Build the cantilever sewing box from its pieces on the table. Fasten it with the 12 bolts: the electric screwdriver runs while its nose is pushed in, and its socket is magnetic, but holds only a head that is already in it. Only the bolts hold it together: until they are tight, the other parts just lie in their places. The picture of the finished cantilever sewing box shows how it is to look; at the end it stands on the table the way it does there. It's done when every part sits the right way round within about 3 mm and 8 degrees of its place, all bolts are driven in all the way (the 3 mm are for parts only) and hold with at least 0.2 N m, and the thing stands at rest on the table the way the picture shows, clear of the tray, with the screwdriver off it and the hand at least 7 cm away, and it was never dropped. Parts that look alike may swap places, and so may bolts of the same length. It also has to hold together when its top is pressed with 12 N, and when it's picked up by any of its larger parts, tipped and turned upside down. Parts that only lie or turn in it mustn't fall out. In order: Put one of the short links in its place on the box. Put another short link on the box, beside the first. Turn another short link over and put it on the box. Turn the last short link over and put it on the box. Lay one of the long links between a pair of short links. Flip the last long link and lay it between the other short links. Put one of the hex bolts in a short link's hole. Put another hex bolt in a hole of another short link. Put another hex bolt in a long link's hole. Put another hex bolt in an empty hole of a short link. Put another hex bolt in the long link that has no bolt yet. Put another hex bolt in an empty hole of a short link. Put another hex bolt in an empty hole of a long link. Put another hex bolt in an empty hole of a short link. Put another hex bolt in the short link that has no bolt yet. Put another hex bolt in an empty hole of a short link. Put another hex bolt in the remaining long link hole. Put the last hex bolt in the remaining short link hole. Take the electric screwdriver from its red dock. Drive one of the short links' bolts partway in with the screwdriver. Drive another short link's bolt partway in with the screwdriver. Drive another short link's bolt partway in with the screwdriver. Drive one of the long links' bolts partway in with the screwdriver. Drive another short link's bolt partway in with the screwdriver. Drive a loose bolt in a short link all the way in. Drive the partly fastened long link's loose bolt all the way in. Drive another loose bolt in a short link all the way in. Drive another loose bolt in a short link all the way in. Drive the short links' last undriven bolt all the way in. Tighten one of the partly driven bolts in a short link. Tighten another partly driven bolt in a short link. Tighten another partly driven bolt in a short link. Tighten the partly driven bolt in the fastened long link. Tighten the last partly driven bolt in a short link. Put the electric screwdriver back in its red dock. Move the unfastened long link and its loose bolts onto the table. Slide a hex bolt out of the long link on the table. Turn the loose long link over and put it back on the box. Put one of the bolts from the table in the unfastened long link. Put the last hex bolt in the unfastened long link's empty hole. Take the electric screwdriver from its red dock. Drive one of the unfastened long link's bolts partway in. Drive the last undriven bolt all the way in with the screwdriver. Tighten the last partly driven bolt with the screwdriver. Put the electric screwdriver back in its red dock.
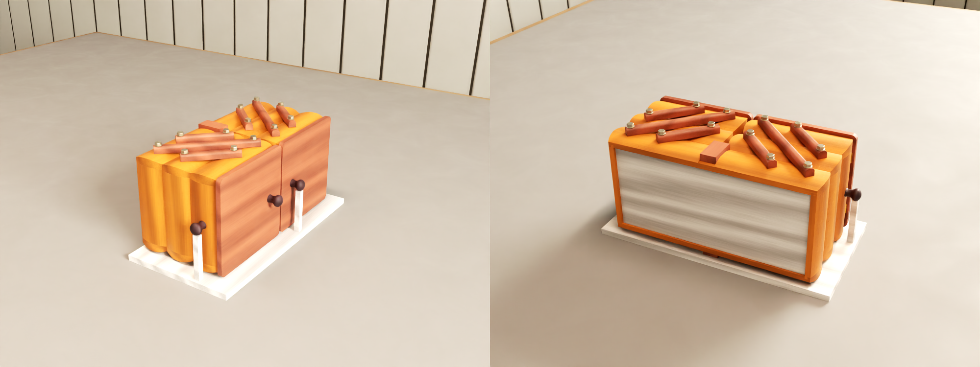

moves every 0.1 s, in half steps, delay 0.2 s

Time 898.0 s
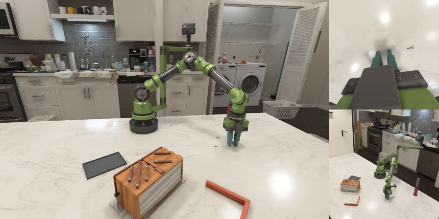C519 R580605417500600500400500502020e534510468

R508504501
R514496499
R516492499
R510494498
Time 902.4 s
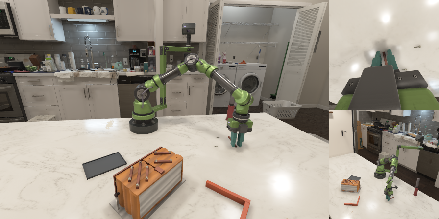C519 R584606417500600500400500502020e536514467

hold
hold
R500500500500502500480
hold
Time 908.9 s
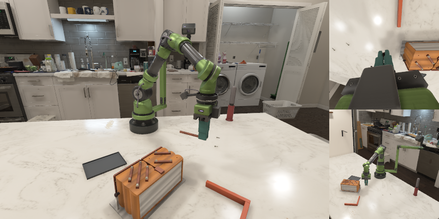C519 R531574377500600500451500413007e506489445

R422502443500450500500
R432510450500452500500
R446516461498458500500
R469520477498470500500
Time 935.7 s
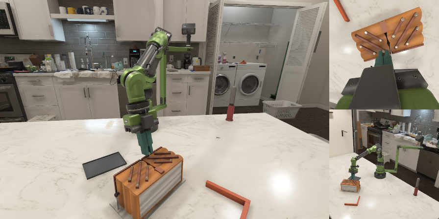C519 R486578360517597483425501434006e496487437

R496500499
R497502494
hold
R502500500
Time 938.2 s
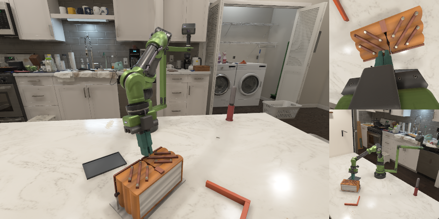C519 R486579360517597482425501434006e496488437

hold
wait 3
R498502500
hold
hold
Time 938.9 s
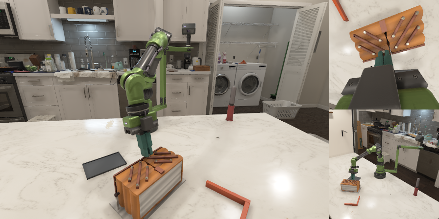C519 R486579360517597482425501434006e496488437

R500500500
hold
R502502502
R500502502
hold
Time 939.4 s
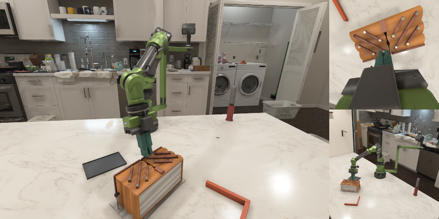C519 R486579360517597482425501434006e496488437

hold
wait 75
R500500500502500500514
R500500500502500500505
hold
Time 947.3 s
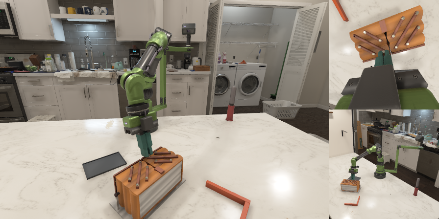C519 R486579360517597482425501434006e496488437

hold
R500500500
hold
hold
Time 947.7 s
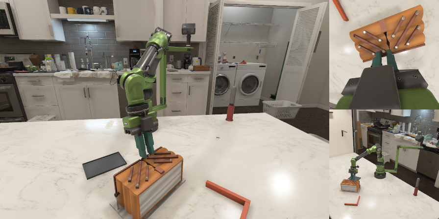C519 R485579360517597483425502434012e496488436

R500492500
R500480500500500500509
R509472506500496502500
R524470520503488504500
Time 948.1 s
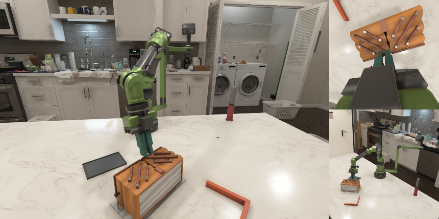C519 R485578360517597483425502434011e496488437

R547476536503482504500
R568484548503480506500e507484548
R580494560505480505500
R584500568505482505500
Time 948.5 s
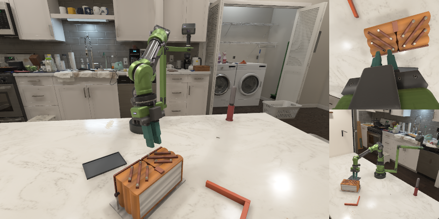C519 R495572367516598486433500426020e495484446

R582504570505484505500
R582506570505484505500
R581510573503482504500e501494538
R579514573503482504500
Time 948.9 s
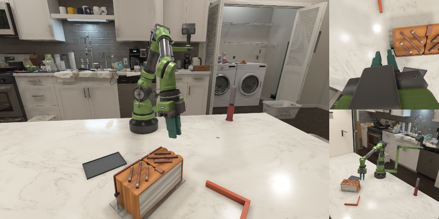C519 R513573383513599492443500418020e494481456

R577516573503484504500
R577518573503484506500
R575520576503484506500
R573522578503484504500
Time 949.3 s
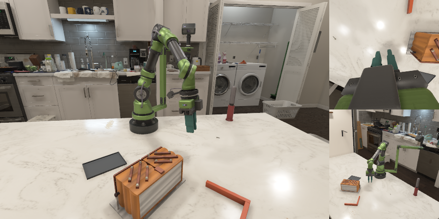C519 R530576399510599495454500411020e496481463

R571524576503484504500e528512529
R569526575503484506500
R564530573503484506500
R563534576503484504500
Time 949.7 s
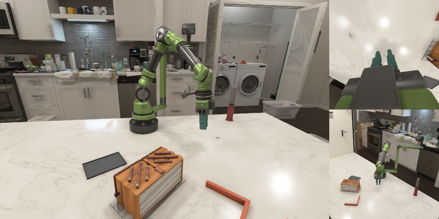C519 R546581416507600497465500406020e502483470

R563542574501484504500e536520518
R562550570501482506500
R550558560501482506500
R537562546501484504500
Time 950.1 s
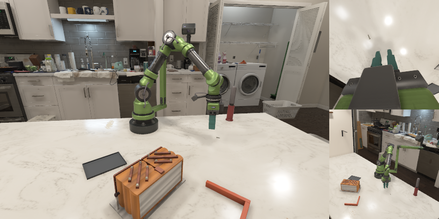C519 R560591432502600499478500403020e511488474

R524554528502488502500
R513542514502494502500
R505528505
R502518502
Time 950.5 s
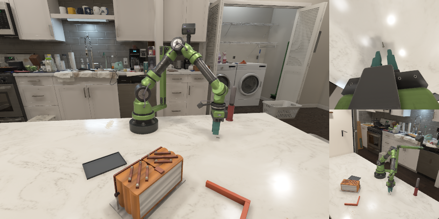C519 R566602439500600500486500401020e519495476

R500510500
R500504500
hold
hold
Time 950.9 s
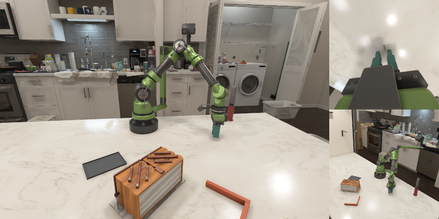C519 R566605439500600500486500401020e521496475

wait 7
R500502498500498500496
R497506494500494500500
R495508493500494500500
R495508497500496500506
R498508498
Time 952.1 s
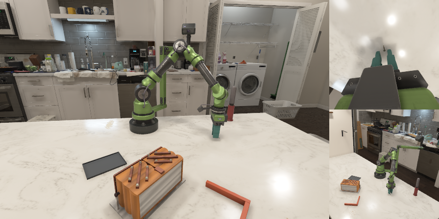C519 R566606438500600500488500401020e521496475

R500508500
R500506500
hold
R500502500
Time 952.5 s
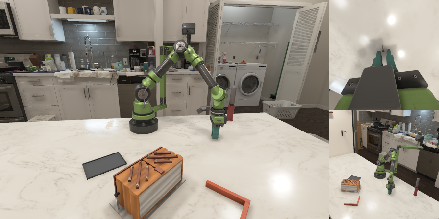C519 R565607438500600500490500400016e521496474

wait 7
R500502500500500500503
R500500500500500500503
R500498500500500500503
R500500500500500500496
hold
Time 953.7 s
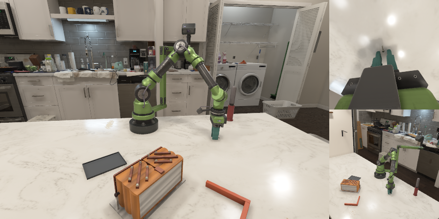C519 R565607438500600500490500400019e521496474

hold
R500502500500500500486
hold
hold
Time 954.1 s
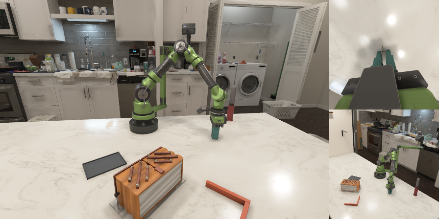C519 R565607438500600500490500400006e521496474

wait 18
R500498500
R498488502
R498474500500500502500
R497460496499500506500
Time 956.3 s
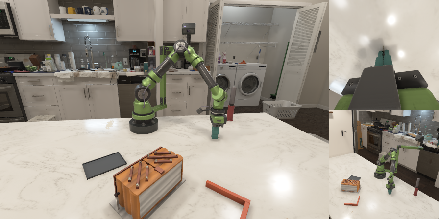C519 R565606438500600500490500400005e521496474

R495444487500496512500
R485430472502494522500
R475422454502492530500e500500488
R465426441502490532500
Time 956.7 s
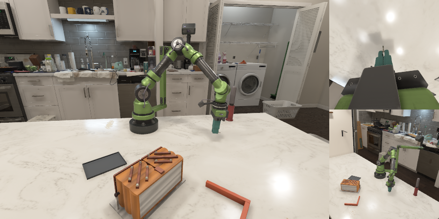C519 R563595435490600500493500400005e518493474

R457436433500490535500
R452446428500492535500
R450456426500492535500
R447462422498490535500e527526471
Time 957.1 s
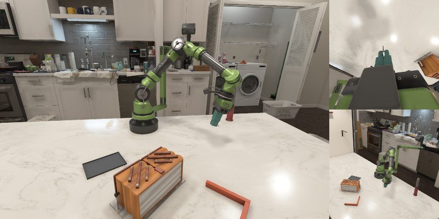C519 R556581423469595500499499400005e519494470

R446464418498490535500
R446468416498490535500
R445470415496490535500
R445474415494490536500
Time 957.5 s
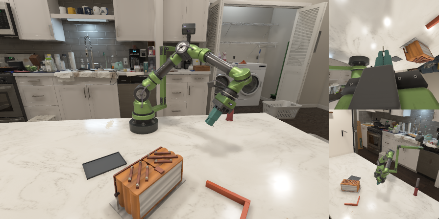C519 R543572403444582496507499400005e525500460

R445478415494490534500
R446484416494490534500e524542467
R444488419494490536500
R442492415492490536500
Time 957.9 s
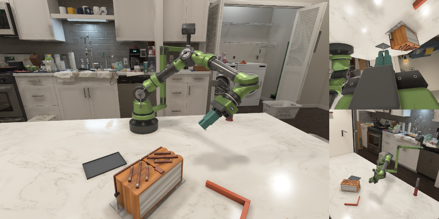C519 R532567387427567489514499401005e529506454

R441494411492490536500
R445498413491488538500
R449504420491488538500
R453510431490488536500
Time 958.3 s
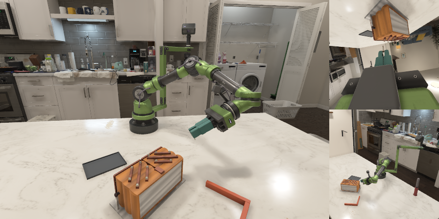C519 R518566366411541479522498402005e534519443

R463514446489490530500
R480518469492492522500
R491518485494496513500
R497514494
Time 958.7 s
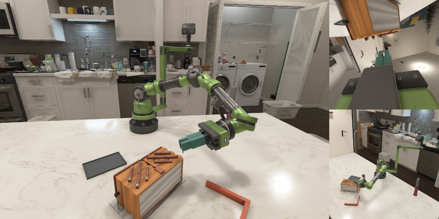C519 R510568354406518471529498404005e536530438

hold
R500504502
hold
hold
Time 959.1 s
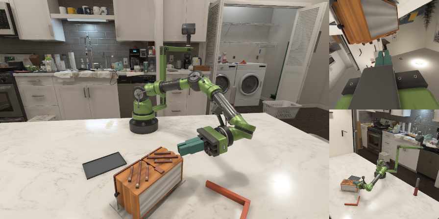C519 R510570353406515470530497405005e537532437

R500500500
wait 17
R498500502
R496502511
R493504520
R490506524
R492508524
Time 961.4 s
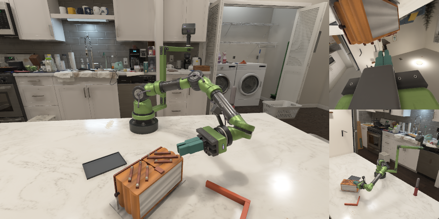C519 R509571355406515470530497405005e537531439

R495508517
R498508509
R500508502
R500506502
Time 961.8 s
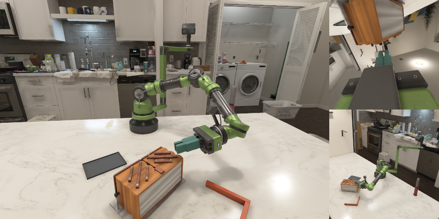C519 R507572359406515470530497405005e538529442

R500506502
R498506502
R498506500
hold
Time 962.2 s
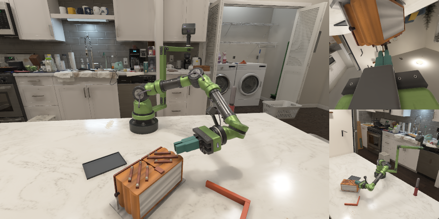C519 R507573360406514470530497405005e538530442

R500506498
R502508498
R504508499
R502508502
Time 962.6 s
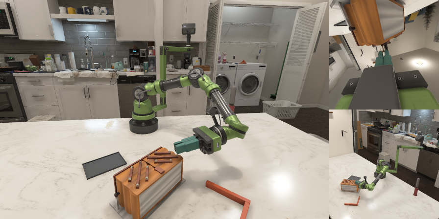C519 R507573359406515470530497405005e538530442

R501508504
R499508504
R498508500
hold
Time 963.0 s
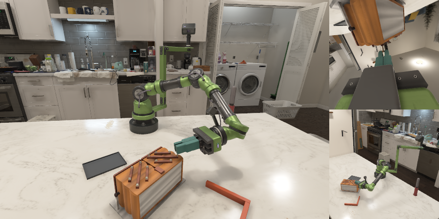C519 R507573359406514470530497405005e538530442

R500508498
hold
R500508500
R500508502
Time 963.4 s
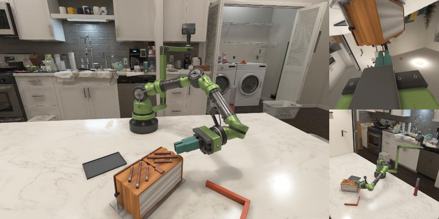C519 R507573359406514470530497405005e538530442

hold
R500508502
hold
hold
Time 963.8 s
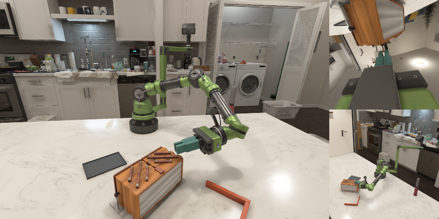C519 R507573359406514470530497405005e538530442

hold
hold
hold
hold
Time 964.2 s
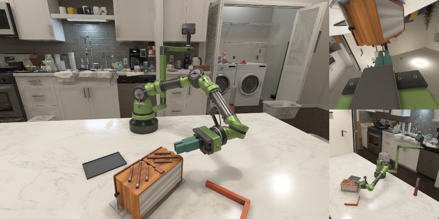C519 R507573359406514470530497405005e538530442

hold
hold
hold
hold
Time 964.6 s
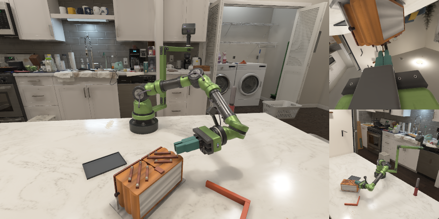C519 R507573359406514470530497405005e538530442

hold
hold
hold
hold
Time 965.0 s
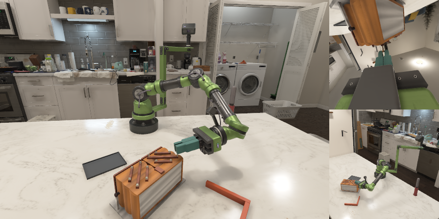C519 R507573359406514470530497405005e538530442

hold
hold
hold
hold
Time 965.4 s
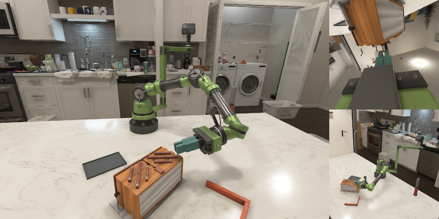C519 R507573359406514470530497405005e538530442

R500504502
R500498502
R501492496
R504488487
